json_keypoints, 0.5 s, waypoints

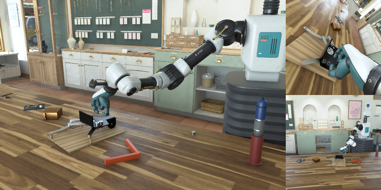R 390 -673 97, -1 0 -100, -48 -88 1, 15, tips 17 26 107, 17 68 108, 6 44 74, -10 41 66, -21 39 59. Base. Camera 1310 -188 474, -92 -29 -27, -30 95 0
{"arm": {"points": [390.6, -672.0, 217.2, 398.0, -657.4, 97.1, 381.6, -687.8, 97.3], "thumb": [17.3, 26.2, 106.6], "index": [17.4, 68.0, 108.2], "middle": [5.8, 43.6, 74.3], "ring": [-10.0, 40.7, 66.3], "little": [-21.4, 39.2, 59.4]}, "base": [0.0, 0.0, 0.000]}

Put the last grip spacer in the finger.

{"arm": {"points": [391.2, -671.4, 242.8, 398.5, -656.4, 122.7, 382.0, -687.0, 122.9], "thumb": [17.3, 26.0, 106.6], "index": [17.4, 68.1, 108.2], "middle": [5.7, 43.7, 74.5], "ring": [-10.0, 40.7, 66.4], "little": [-21.3, 39.2, 59.5]}, "base": [0.2, 0.1, 0.000]}
